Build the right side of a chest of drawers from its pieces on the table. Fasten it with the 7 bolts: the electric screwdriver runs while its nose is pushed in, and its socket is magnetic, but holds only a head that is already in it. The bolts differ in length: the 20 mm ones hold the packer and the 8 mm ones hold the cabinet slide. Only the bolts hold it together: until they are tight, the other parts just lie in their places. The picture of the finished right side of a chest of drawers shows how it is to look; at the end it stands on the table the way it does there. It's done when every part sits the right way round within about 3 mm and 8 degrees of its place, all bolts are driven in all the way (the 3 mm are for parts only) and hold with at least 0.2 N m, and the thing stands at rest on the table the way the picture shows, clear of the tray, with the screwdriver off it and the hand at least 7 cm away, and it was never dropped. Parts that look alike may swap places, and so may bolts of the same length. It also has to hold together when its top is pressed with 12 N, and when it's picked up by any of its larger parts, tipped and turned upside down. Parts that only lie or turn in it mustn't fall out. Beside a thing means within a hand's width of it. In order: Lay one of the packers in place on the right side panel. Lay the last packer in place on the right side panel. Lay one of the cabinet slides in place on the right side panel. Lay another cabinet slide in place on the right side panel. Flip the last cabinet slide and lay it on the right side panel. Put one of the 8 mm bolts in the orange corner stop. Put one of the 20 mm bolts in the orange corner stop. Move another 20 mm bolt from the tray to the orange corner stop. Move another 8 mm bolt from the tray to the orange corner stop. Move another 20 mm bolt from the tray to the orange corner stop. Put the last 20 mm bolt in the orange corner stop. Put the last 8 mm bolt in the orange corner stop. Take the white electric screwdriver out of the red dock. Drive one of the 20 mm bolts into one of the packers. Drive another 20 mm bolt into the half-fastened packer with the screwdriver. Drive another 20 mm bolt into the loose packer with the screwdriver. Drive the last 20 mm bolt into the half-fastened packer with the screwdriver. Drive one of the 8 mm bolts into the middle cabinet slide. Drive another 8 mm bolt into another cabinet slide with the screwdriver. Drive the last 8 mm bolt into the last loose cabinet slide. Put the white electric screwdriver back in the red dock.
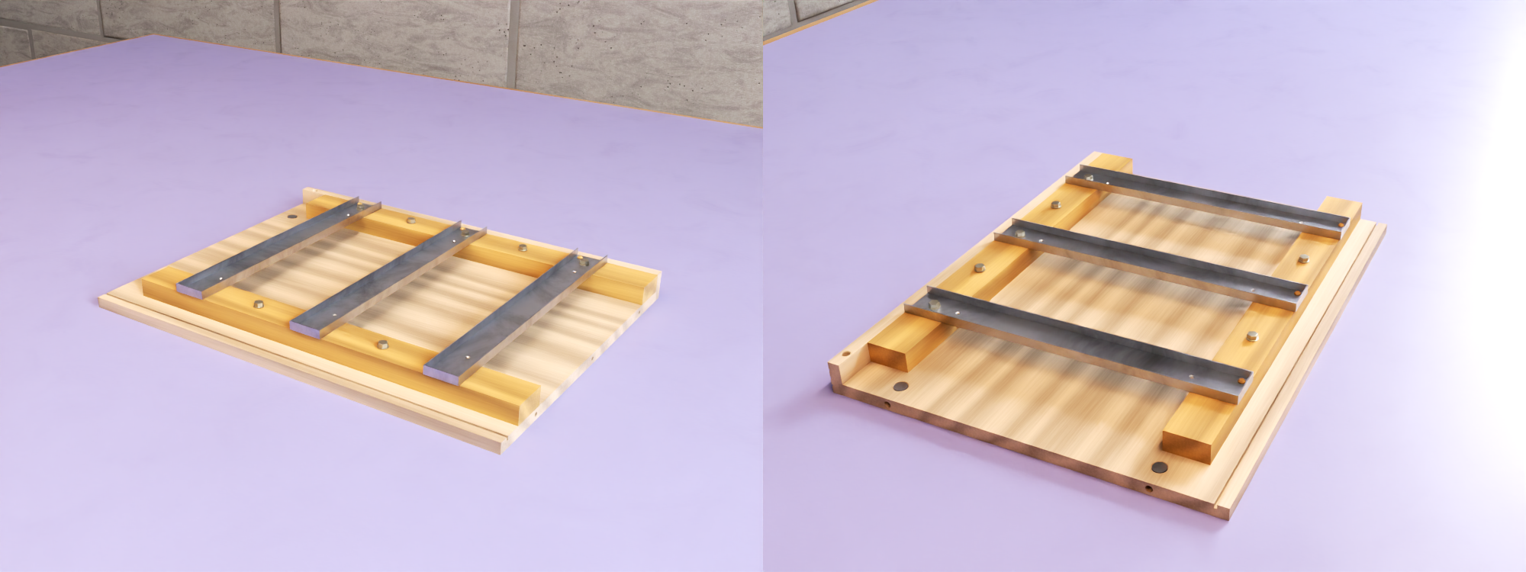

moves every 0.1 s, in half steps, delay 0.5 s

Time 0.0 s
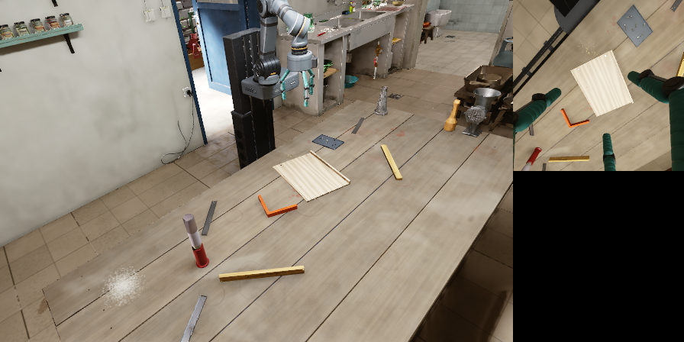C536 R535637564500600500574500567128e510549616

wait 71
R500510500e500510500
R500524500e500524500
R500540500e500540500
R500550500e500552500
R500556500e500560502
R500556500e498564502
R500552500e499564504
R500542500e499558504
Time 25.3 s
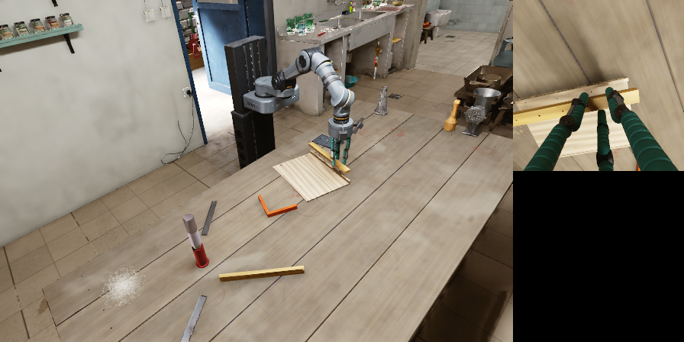C536 R573702536500600501582500443037e549600582

R500528500
R500520500
R500516500
R500510500
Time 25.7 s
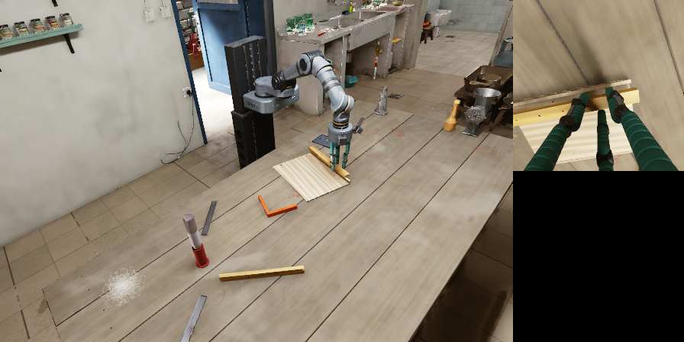C536 R573709535500600501582500443037e550605579

hold
hold
hold
hold
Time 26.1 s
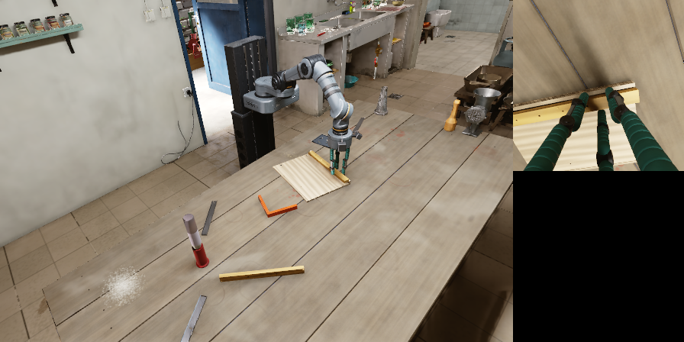C536 R573715535500600501582500443037e551608578

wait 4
R500502502
hold
R500502502
R502502502500502502500
hold
R500500502500500500500
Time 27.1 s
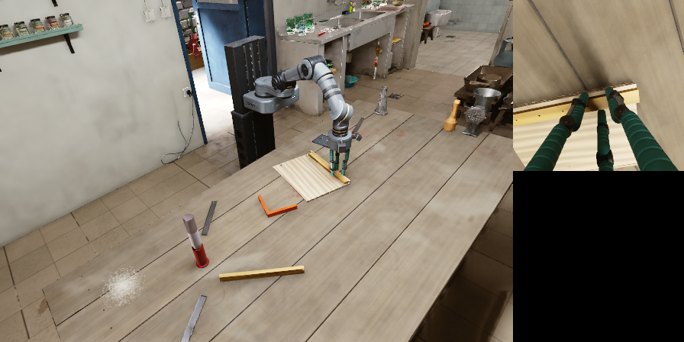C536 R573716535500600501582500443037e551608578

R500500500
hold
hold
hold
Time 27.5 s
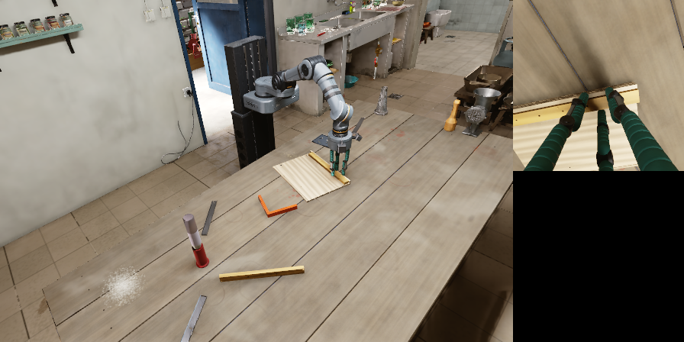C536 R573716535500600501582501443037e552609578

hold
hold
hold
hold
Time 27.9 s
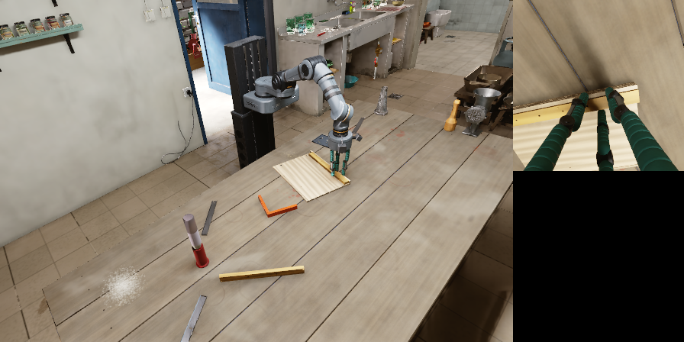C536 R573717535500600501582500443037e552608578

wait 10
R500500500498500500514
R500500500498500500503
R500500502500500500511
hold
hold
hold
hold
hold
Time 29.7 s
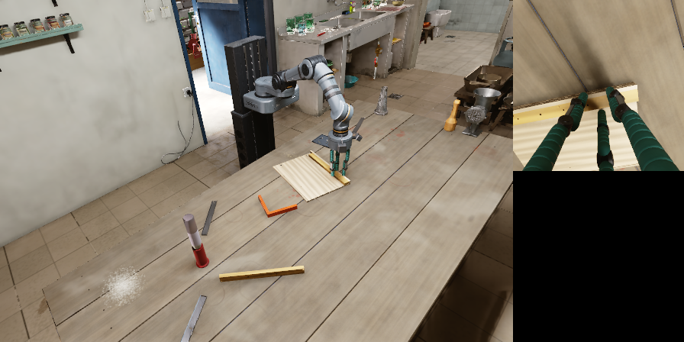C536 R573717535500600500582500443040e552608578

hold
hold
hold
hold
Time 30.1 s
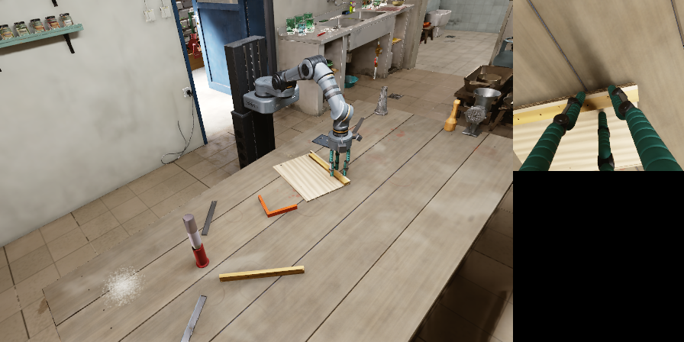C536 R573717535500600500582500443049e552608578

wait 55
R500498500
R500494500
R500490500
R500484500
R502474500
R506466492
R515464482
R526470470
R539482456
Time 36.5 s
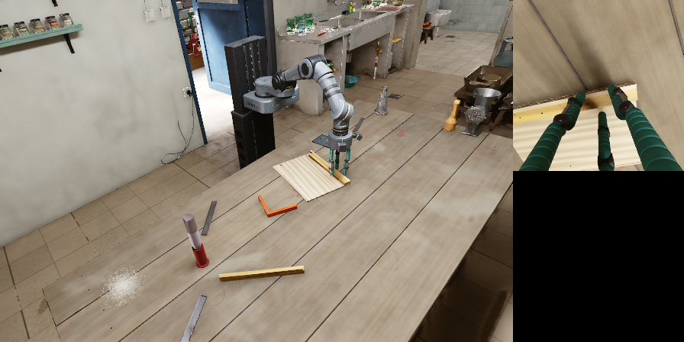C536 R573714535500600500582500443049e551607578

R543492454
R538498459
R526500472
R515502484
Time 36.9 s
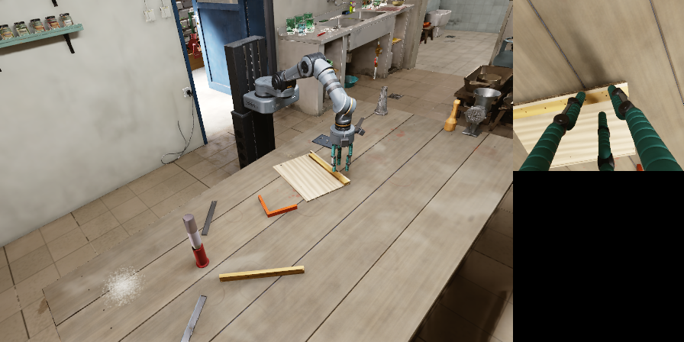C536 R576707532500600500582500443049e552607578

R506502492
hold
hold
hold
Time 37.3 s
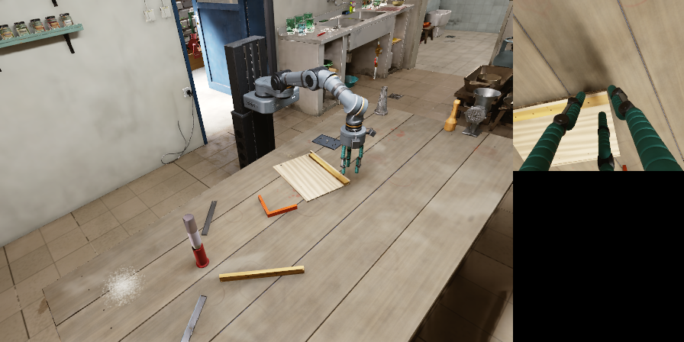C536 R583706524500600500582500443049e555619574

R502500500
hold
hold
hold
B500497500
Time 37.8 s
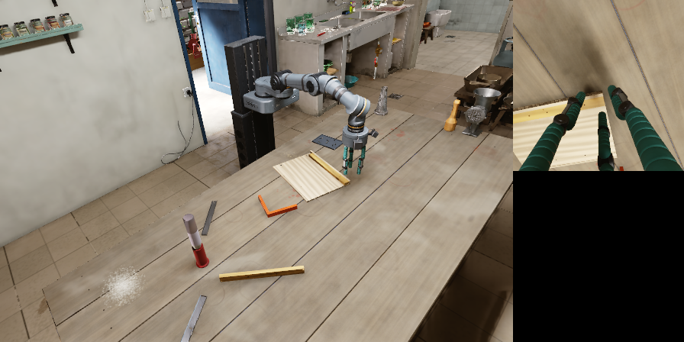C536 R585706523500600500582500443049e556625573

B500492500
B500486500
B500479500
B500473500
B500467500
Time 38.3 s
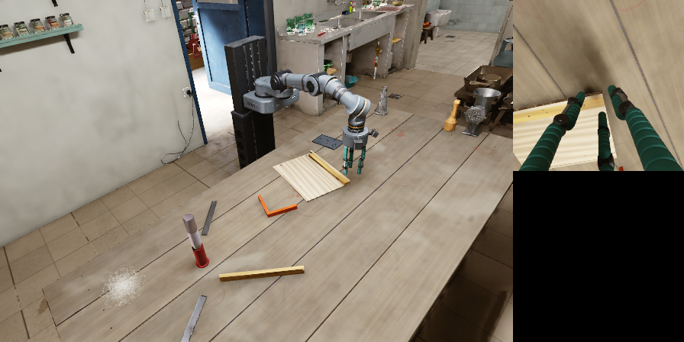C536 R585706522500600500582500443049e556625573

B500462500
B500457500
B500452500
B500447500
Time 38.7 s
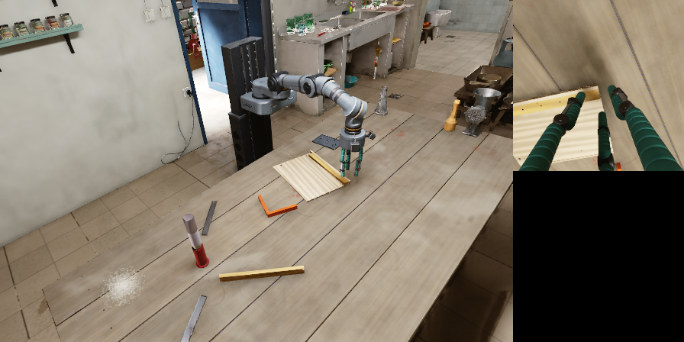C536 R578706517500600500582500443049e549625567

B500443500
B500439500
B500436500
B500433500
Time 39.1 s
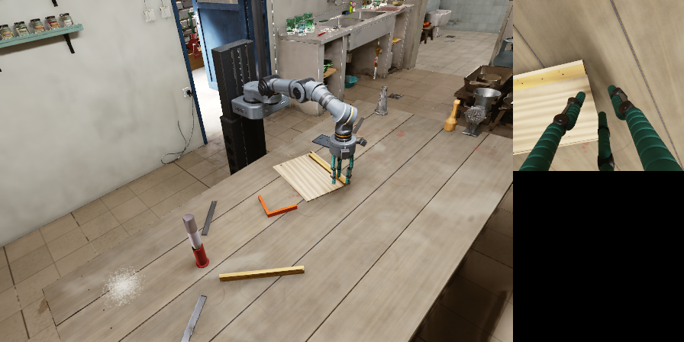C536 R565706504500600500582500443049e536625555

B500431500
B500429500
B500428500
B501427500
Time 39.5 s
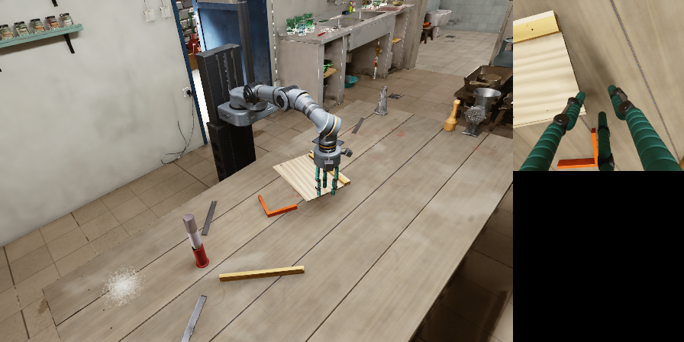C536 R548706489500600500582500443049e521625542

B501427500
B499427500
B499428500
B501430500
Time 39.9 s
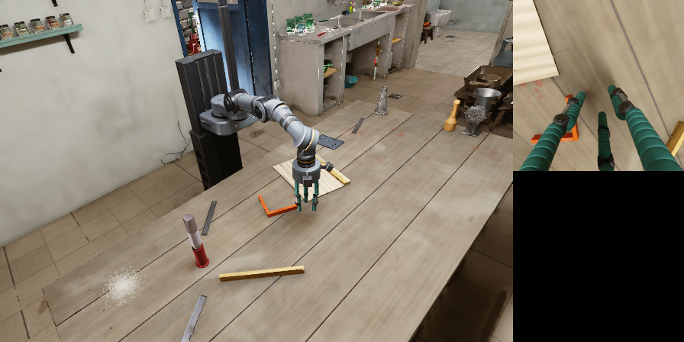C536 R522706466500600500582500443049e493625516

B501432500
B500434500
B500437500
B500441500
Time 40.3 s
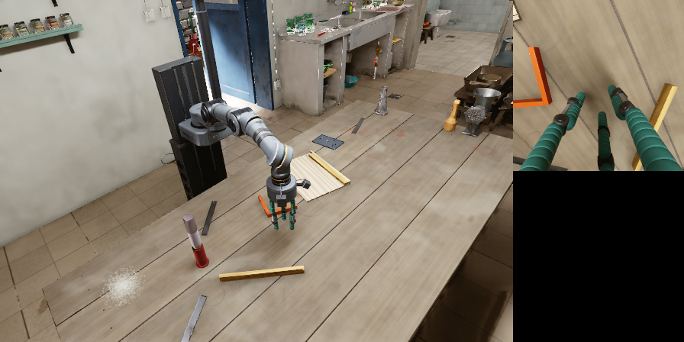C536 R498706445500600500582500443049e469625495

B500445500
B500448500
B500453500
B500458500
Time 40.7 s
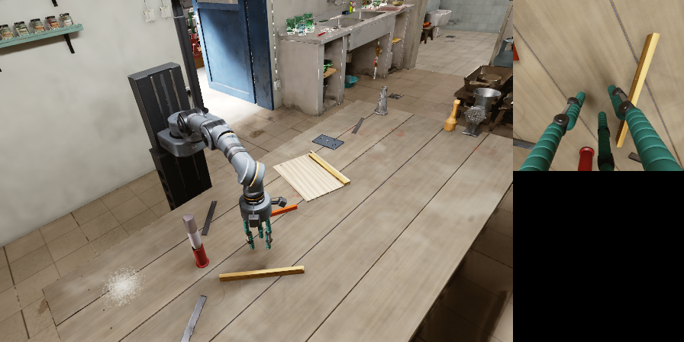C536 R477706425500600500582500443049e448625475

B500464500
B500470500
B500476500
B500481500
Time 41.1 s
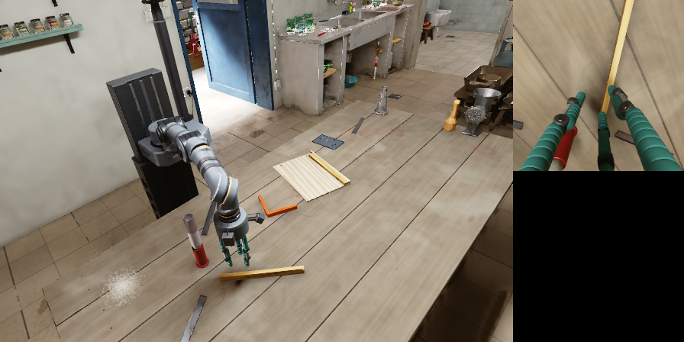C536 R460706409500600500582500443049e431625460

B500487500
B500494500
hold
hold
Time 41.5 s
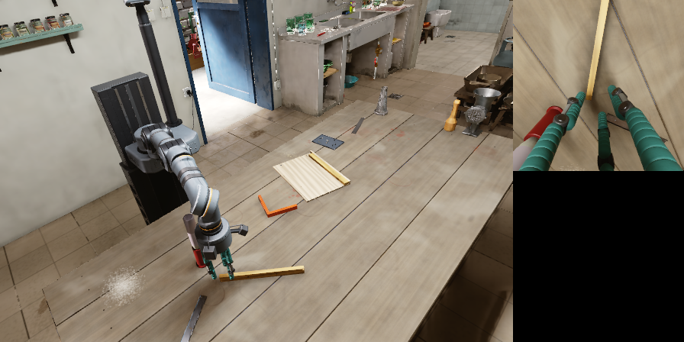C536 R451706401500600500582500443049e423625453

hold
hold
hold
hold
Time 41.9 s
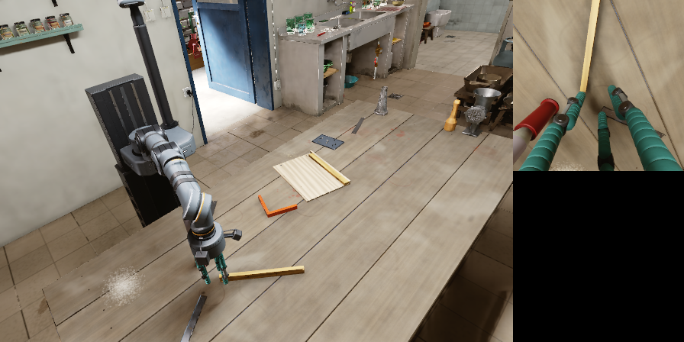C536 R447706398500600500582500443049e418625449

hold
hold
hold
hold
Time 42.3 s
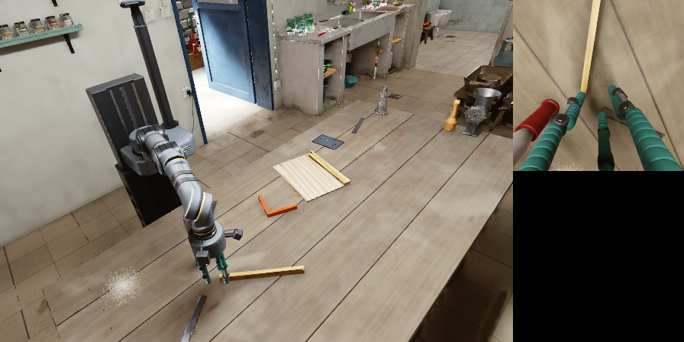C536 R448706398500600500582500443049e419625449

hold
R500500500500500500515
R502500500500498500500
R506500499498494500500
R512500499496488501500
R522500499492478500500
R534502498488466501500
R547500498484456503500
R555500498482448504500
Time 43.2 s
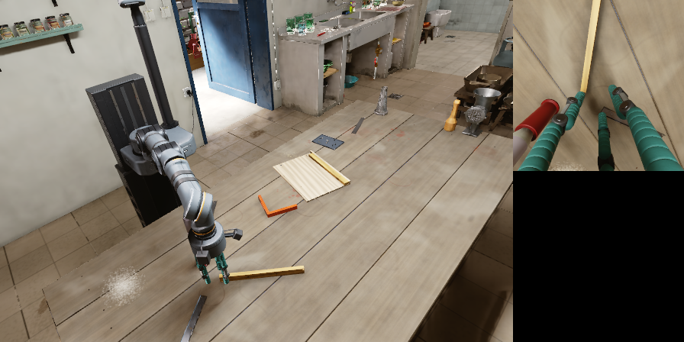C536 R448706398500600500583500444060e419625449

R556500496483446506500
R557500498481446508500
R559502499481446508500
R559502499480446511500
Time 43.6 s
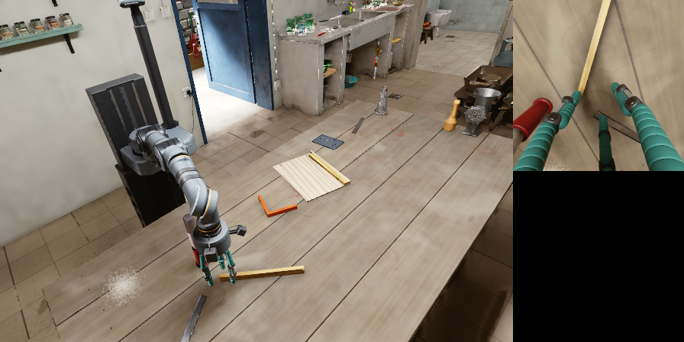C536 R453706398500600493592497462064e423622452

R557500499480448513500
R556500502483452514500
R548500502484458512500
R535502500488470509500
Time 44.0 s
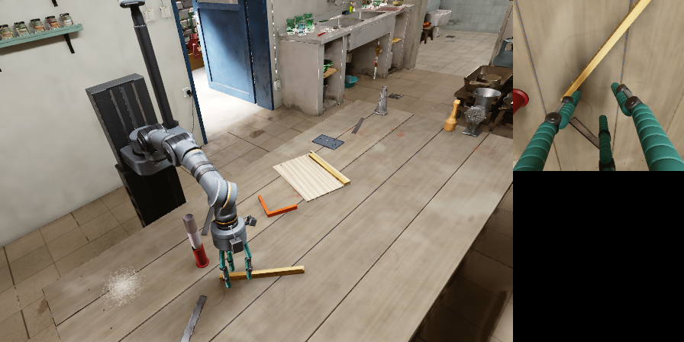C536 R466706397500598480600500502064e430622458

R520500500493482506500
R512500499497490503500
R504500499
R502500500500498500500
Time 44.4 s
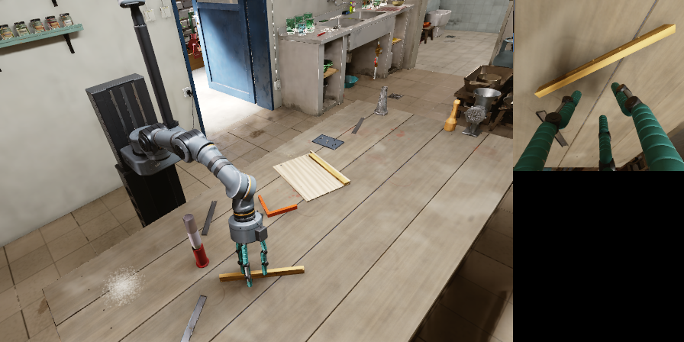C536 R478707397501594467591512539064e437624463

R500500500
hold
hold
hold
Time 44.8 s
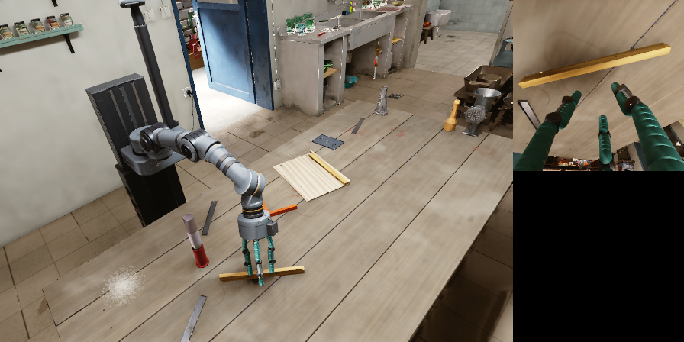C536 R482707397502593462585518550064e439625464

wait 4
R500502500
R500506500
R500520498
R497532495
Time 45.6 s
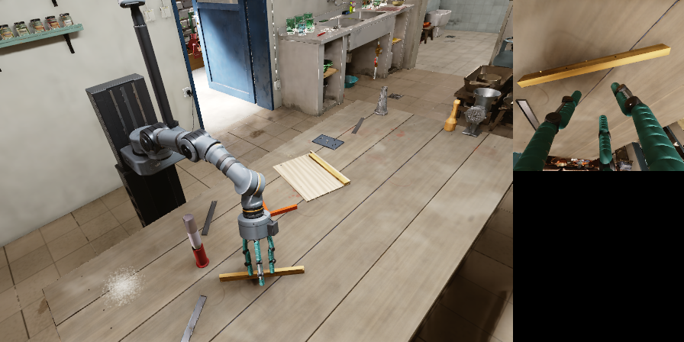C536 R482707397502593462585518550064e439625464

R497538495
R499536496
R500530498
R500526502
R499518506
